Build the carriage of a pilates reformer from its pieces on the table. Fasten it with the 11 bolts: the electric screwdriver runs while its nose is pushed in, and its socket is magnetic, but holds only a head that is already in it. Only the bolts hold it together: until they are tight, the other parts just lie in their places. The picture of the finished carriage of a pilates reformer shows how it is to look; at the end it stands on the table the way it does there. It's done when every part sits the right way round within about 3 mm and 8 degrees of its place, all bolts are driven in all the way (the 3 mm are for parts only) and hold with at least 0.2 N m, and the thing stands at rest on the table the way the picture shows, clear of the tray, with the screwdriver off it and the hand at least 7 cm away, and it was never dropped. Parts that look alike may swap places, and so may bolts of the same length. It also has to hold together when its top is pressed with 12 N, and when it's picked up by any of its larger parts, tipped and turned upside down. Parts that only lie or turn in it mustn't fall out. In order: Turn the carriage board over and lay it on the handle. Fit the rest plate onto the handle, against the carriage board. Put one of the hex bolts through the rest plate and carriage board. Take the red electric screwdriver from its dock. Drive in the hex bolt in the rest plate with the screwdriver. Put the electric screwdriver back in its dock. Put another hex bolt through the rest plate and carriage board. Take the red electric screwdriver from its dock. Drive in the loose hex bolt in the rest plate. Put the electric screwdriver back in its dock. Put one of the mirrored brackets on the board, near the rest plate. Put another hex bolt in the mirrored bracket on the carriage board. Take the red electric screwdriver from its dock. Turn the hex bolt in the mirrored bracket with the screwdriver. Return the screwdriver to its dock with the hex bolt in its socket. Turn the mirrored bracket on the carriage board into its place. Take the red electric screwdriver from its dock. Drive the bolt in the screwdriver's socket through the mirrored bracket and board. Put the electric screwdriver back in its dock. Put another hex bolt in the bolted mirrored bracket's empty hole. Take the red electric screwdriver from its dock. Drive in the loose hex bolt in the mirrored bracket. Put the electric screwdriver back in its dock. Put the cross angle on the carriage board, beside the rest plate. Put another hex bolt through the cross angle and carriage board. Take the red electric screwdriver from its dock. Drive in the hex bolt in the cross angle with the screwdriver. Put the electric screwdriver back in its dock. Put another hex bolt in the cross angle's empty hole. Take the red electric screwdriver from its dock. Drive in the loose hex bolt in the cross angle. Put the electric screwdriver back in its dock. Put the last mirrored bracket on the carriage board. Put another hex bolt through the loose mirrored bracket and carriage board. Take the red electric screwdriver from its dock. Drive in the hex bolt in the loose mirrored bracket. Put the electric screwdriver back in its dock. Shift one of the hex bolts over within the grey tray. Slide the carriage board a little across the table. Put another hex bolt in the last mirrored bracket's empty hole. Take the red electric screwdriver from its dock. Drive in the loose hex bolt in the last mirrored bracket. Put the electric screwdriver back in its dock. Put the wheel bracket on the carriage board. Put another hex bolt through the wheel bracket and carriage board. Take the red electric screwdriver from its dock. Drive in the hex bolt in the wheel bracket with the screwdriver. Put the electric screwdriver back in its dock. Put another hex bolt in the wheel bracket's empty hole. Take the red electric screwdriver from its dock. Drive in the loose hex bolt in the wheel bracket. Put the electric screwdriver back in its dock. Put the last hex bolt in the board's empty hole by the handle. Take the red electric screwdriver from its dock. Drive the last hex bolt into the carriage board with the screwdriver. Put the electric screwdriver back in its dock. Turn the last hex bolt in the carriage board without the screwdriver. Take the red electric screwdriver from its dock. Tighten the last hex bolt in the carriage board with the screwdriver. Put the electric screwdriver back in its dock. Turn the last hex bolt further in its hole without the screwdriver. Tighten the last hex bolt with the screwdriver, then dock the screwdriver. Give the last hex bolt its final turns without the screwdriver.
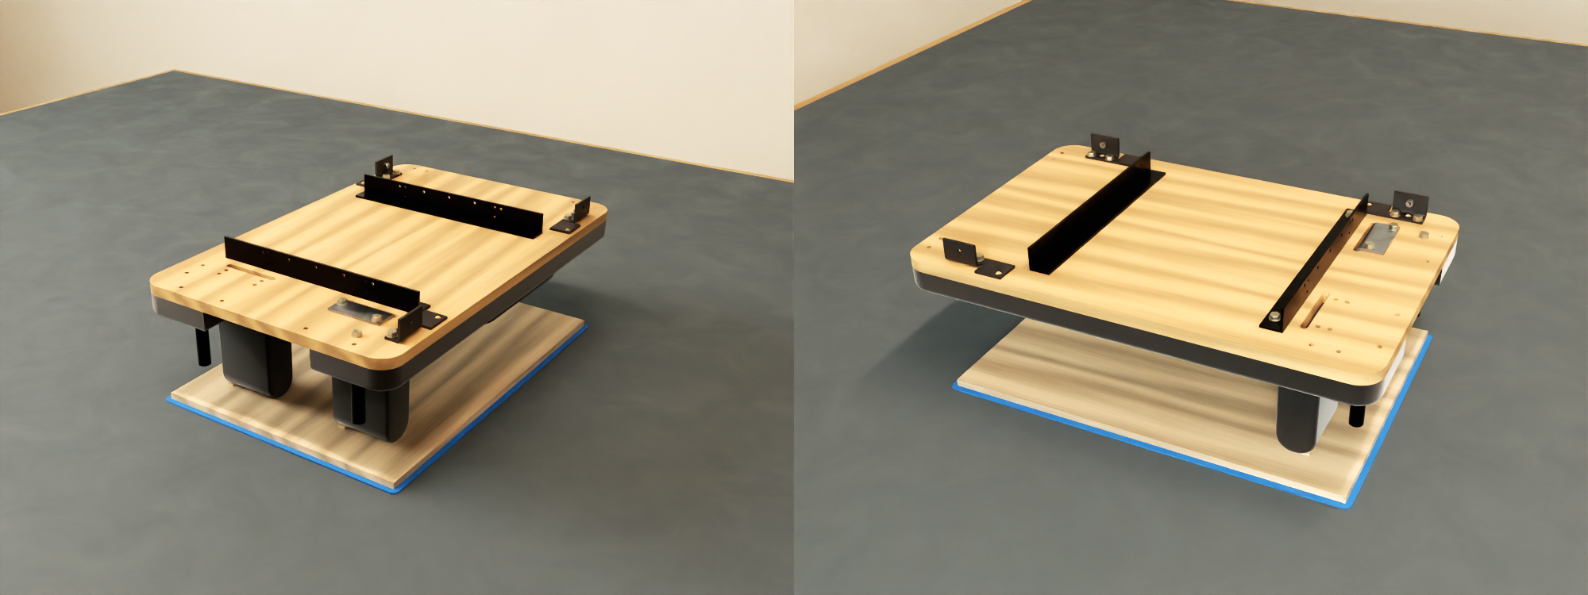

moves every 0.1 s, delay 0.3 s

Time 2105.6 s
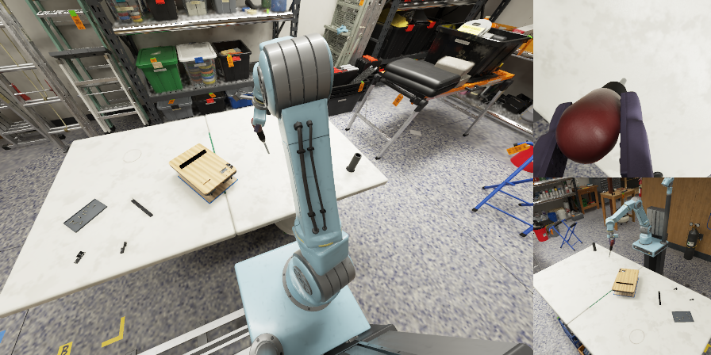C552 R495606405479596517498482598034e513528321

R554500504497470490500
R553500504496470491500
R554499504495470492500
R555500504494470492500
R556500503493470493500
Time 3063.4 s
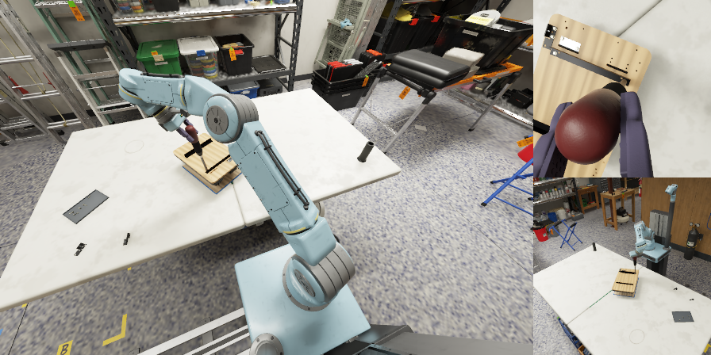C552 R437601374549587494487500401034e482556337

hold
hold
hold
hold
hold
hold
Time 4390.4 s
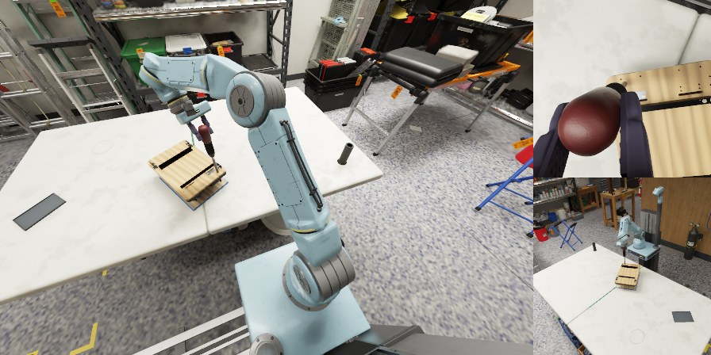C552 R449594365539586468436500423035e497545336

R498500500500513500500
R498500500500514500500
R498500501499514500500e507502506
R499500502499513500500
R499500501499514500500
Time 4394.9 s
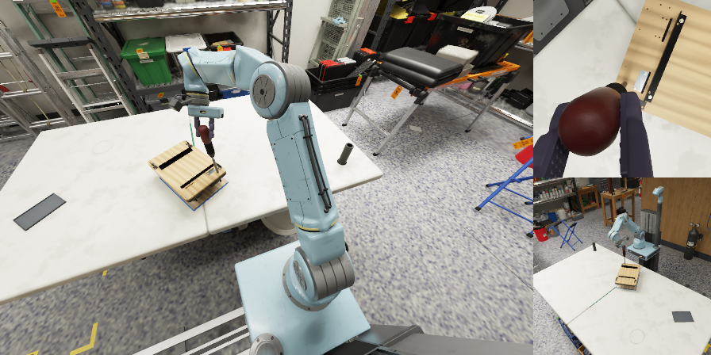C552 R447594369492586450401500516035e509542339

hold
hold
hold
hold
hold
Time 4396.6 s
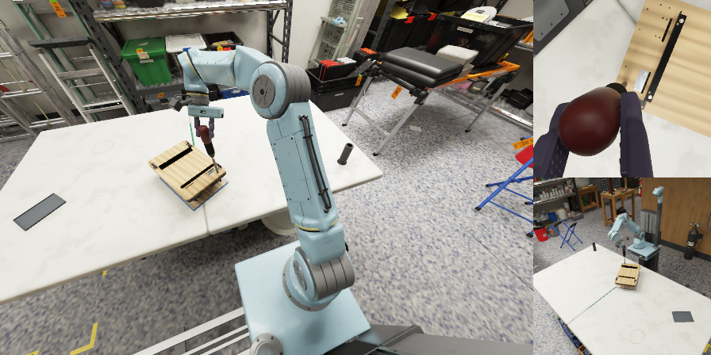C552 R447594369492586450401500516035e509542339

hold
hold
hold
hold
hold
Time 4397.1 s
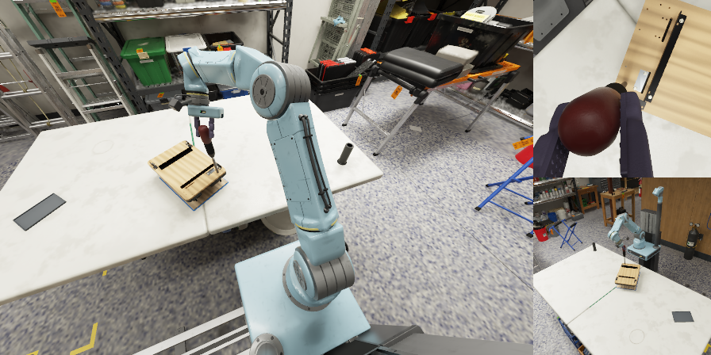C552 R447594369492586450401500516035e509542339

hold
hold
hold
hold
hold
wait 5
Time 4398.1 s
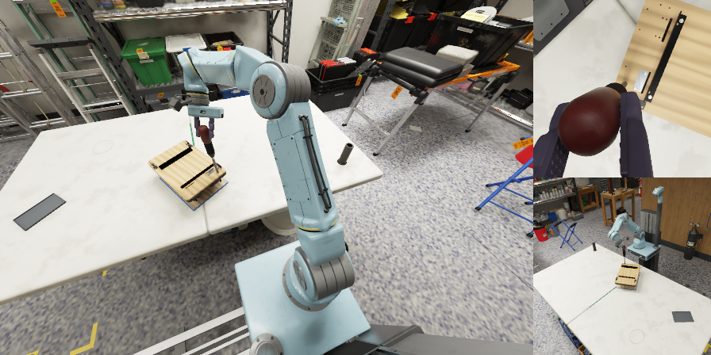C552 R447594369492586450401500516035e509542339

hold
hold
hold
hold
hold
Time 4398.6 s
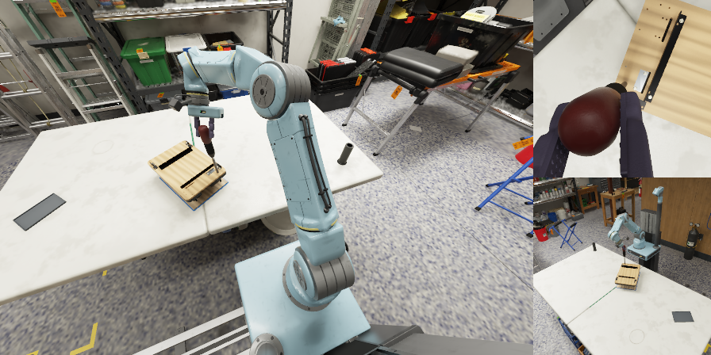C552 R447594369492586450401500516035e509542339

hold
hold
hold
hold
Re503501502
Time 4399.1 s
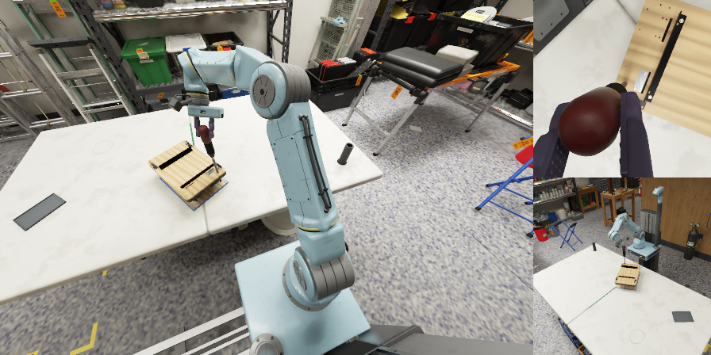C552 R447594369492586450401500516035e509542339

R500500501500505500500
R499500502500511500500
R499500502500513500500
R500499502500513500500
R501500502500514500500
R500500502500514500500
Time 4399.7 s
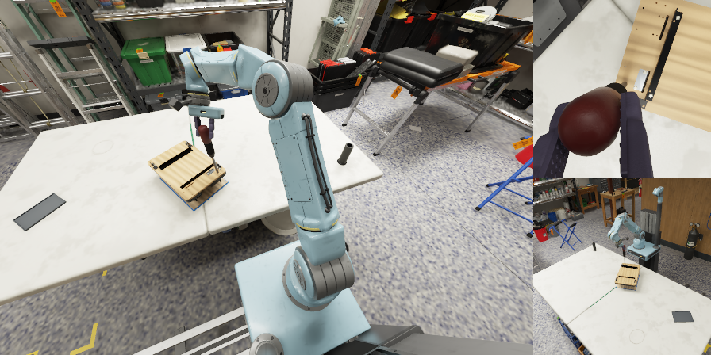C552 R446594370488586451403500524035e510541339

R500500502500513500500
R500500502500513500500
R500500502500514500500
R500499502500514500500
R500499502500509500500
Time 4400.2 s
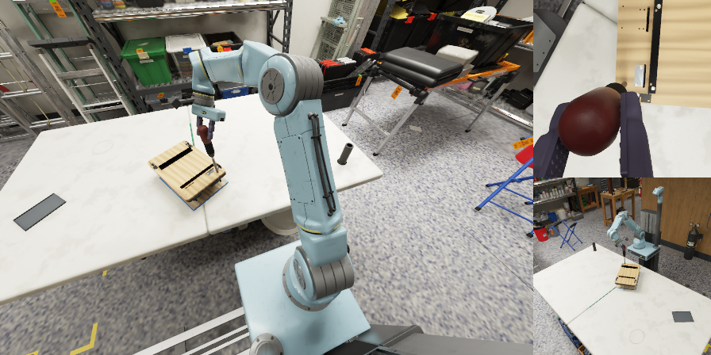C552 R446594371476586455412501548035e513537335

hold
hold
hold
hold
hold
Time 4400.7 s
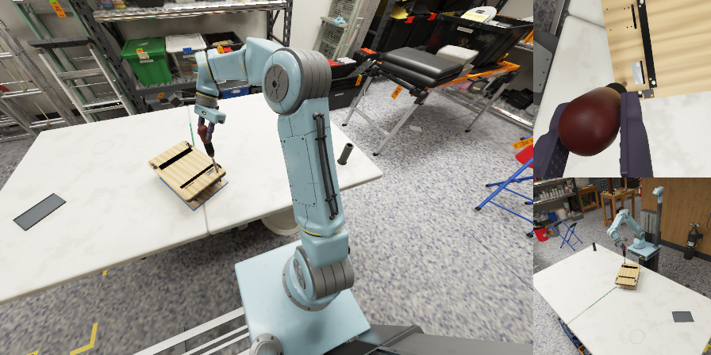C552 R447594372469586460423501563035e515534332

hold
hold
R500499500501500501500
hold
hold
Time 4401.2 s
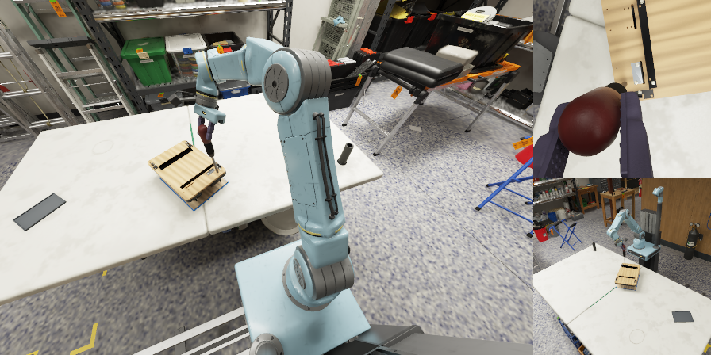C552 R447594372469586460422501563035e515534332

hold
hold
hold
hold
hold
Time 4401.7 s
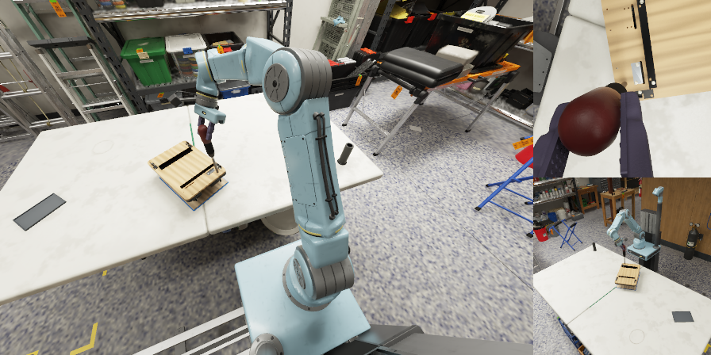C552 R447594372469586461422501563035e515534332

hold
hold
hold
hold
hold
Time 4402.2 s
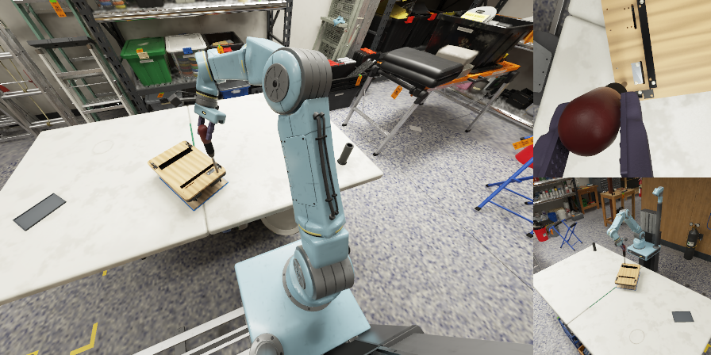C552 R447594372469586460422501563035e515534332

R500499501500501501500
R500499501500505501500
R500499501500510501500
R501500501501513501500
R501500502500514501500
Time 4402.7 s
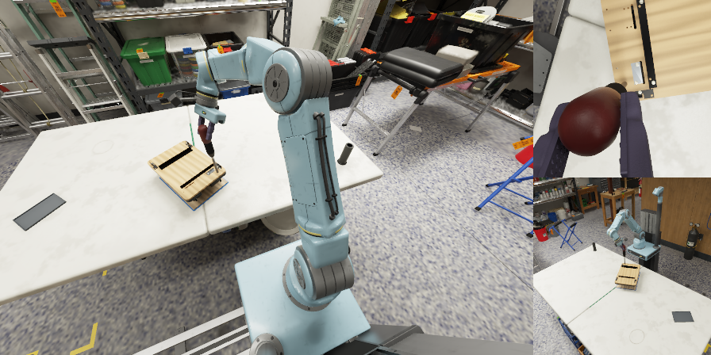C552 R447594372468586461423501564035e515534332

R502501502500514501500
R502501502500513501500
R501500501500513501500
R501500501500514500500
R501500501500514500500
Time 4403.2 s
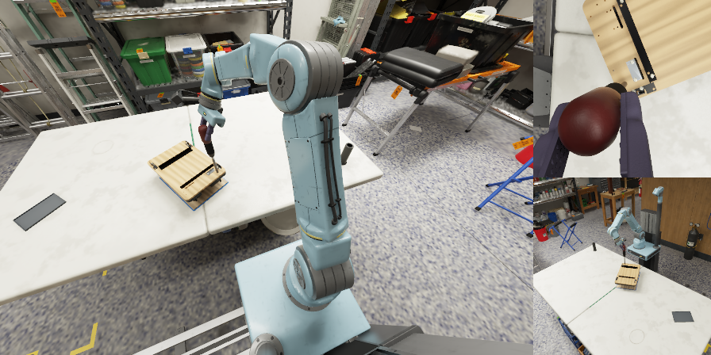C552 R447594373459586470441500581035e517530327

R501500501500513501500
R500500501500509501500
hold
hold
R500500500
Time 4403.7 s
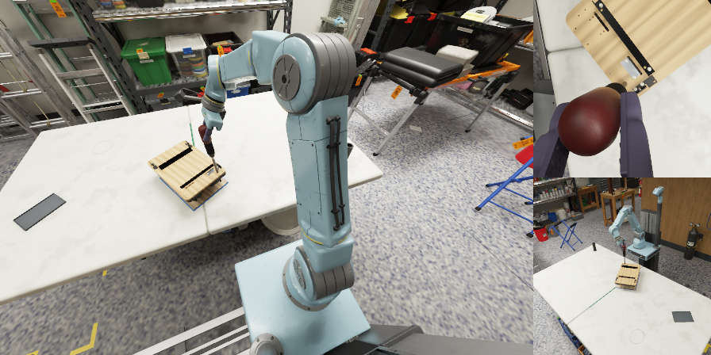C552 R448594373453586481463500593035e518527320

hold
hold
hold
hold
hold
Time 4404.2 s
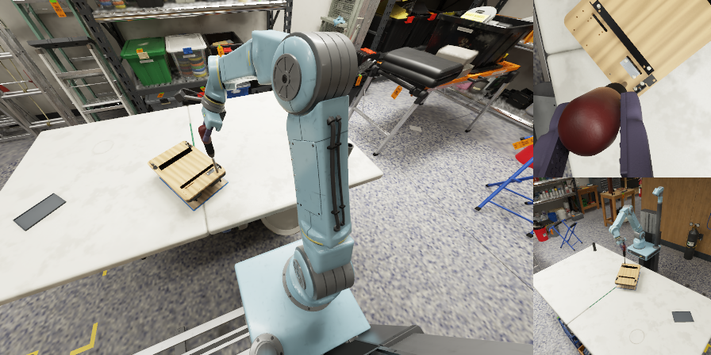C552 R448594373452586482465500594035e518526320

hold
hold
hold
hold
hold
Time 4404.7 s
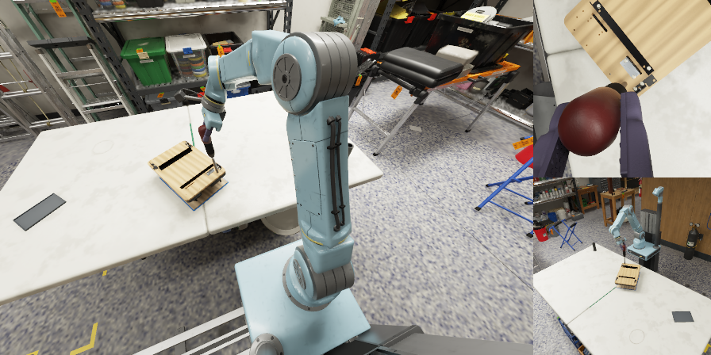C552 R448594373452586482465500594035e518526320

hold
hold
hold
hold
hold
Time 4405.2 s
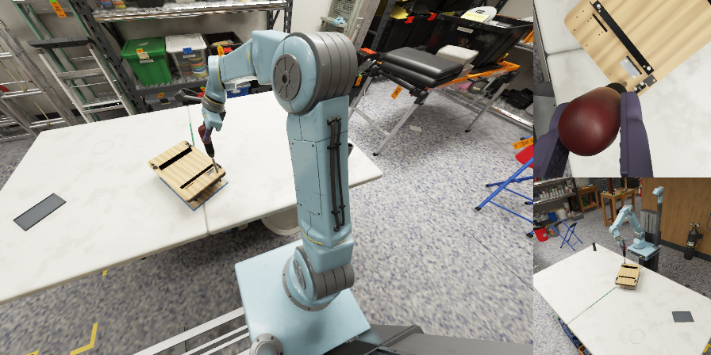C552 R448594373452586482465500594035e518526320

hold
R500500501500504500500
R502499501500510500500
R503499501500513501500
R502499501500514501500
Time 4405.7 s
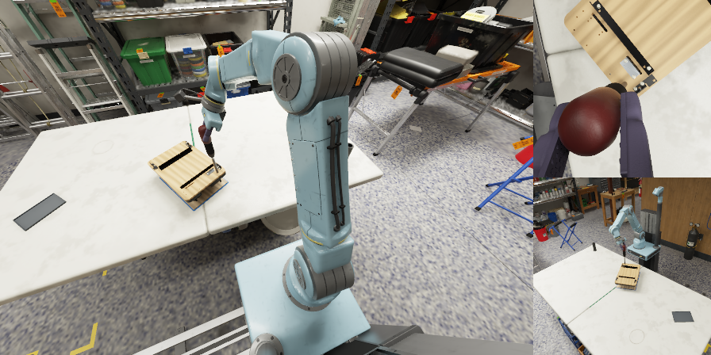C552 R448594373452586482465500594035e518526320

R502499501500514500500
R501499501500513500500
R502499501500513500500
R502499500500514500500
R502499499500514501500
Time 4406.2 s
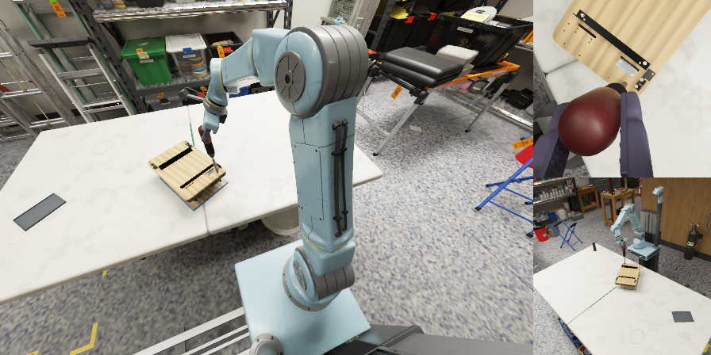C552 R449594374449586495489500599035e519524314

R503500500500513501500
R502500500499509500500
R500500500500504500500
hold
hold
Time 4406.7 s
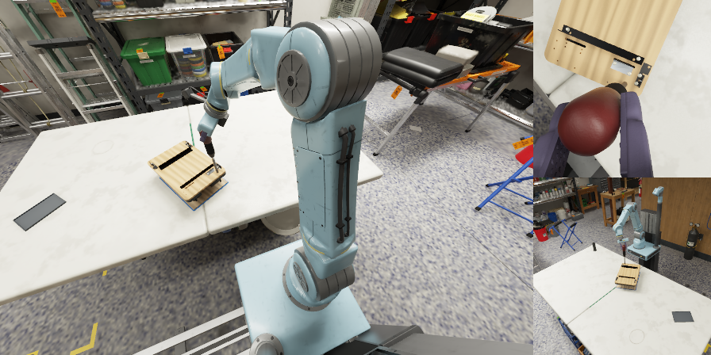C552 R450594374449586507514500599035e519521308

hold
hold
hold
hold
hold
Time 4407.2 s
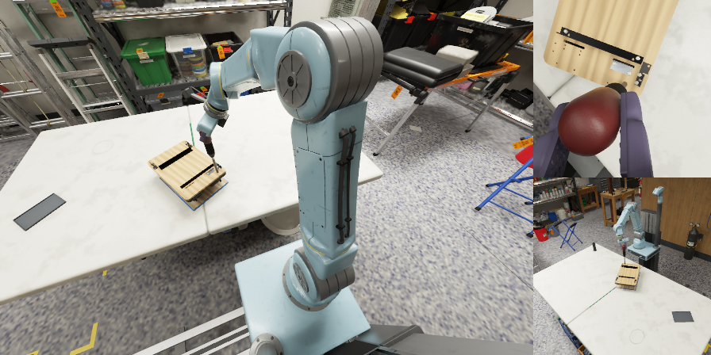C552 R450594374450586508516500599035e519521307

hold
hold
hold
hold
hold
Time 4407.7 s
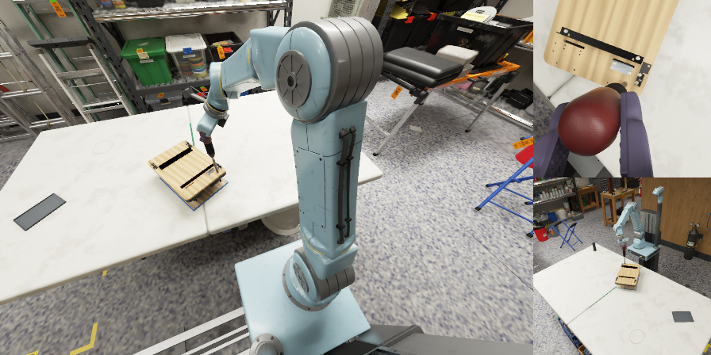C552 R450594374450586508516500599035e519521307

hold
hold
hold
hold
hold
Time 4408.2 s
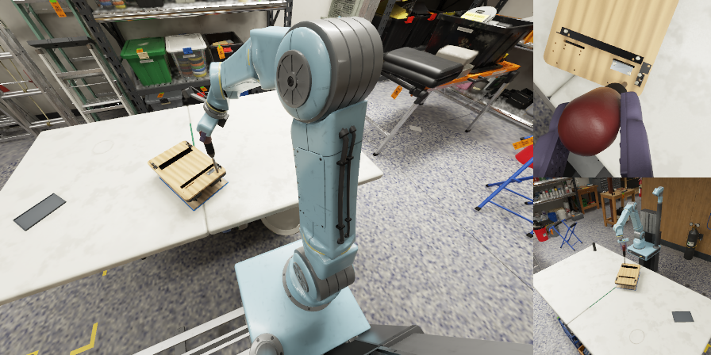C552 R450594374450586508516500599035e519521307

hold
hold
R501500500500505501500
R502500500500511501500
R502500500500513500500
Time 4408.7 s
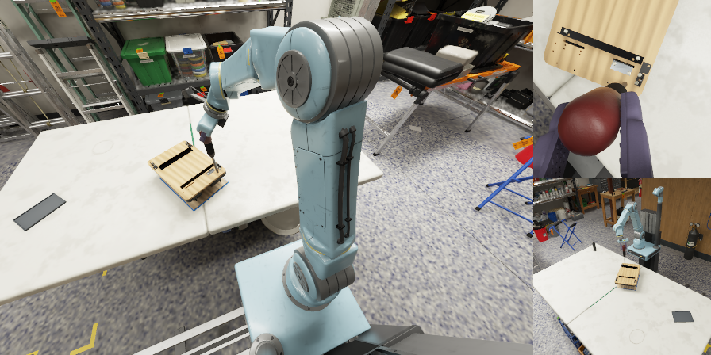C552 R450594374450586508516500599035e519521307

R502500501499513500500
R502500501499514500500
R502500500500514501500
R502500499500514500500
R502500500500514500500
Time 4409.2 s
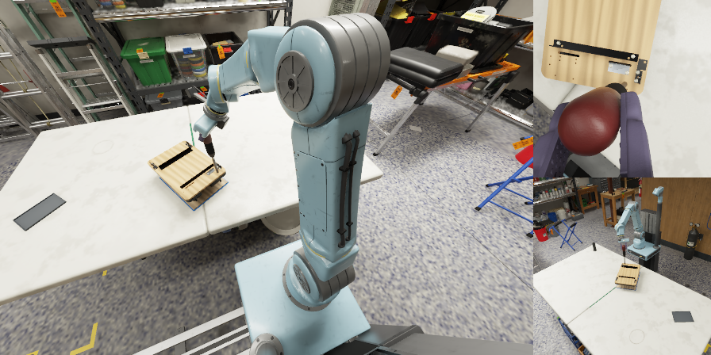C552 R452594375452586518536501593035e519520304

R502500499500513501500
R502500499500513501500
R501500499500509500500
hold
hold
